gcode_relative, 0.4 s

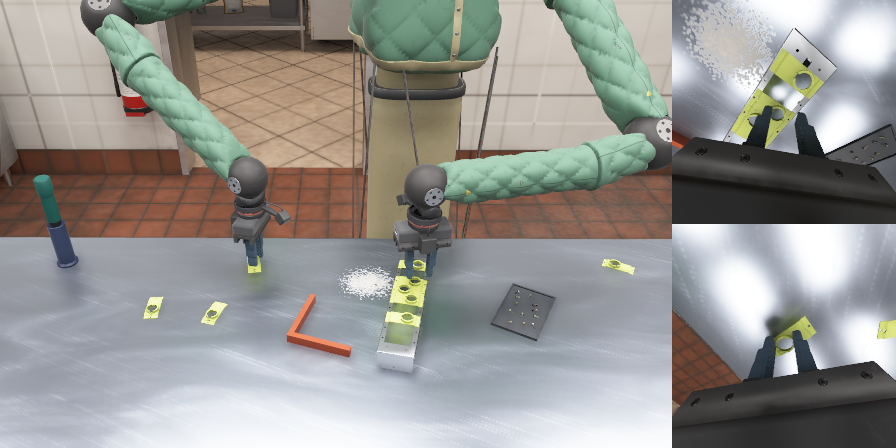R 503 -425 31, 1 0 -100, 97 -25 1, 25. L 604 -61 71, 0 0 -100, -18 98 0, 33. Base. Camera 1617 -224 877, -83 -1 -56, -1 100 0

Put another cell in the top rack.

T1 G91 G1 X45.0 Y56.9 Z34.6 A0.1 B-0.1 C13.0 S19.4
T2 G91 G1 X-17.5 Y67.6 Z25.3 A0.0 B-0.1 C-9.2 S33.2
M100 (base) 0.1 0.2 0.0
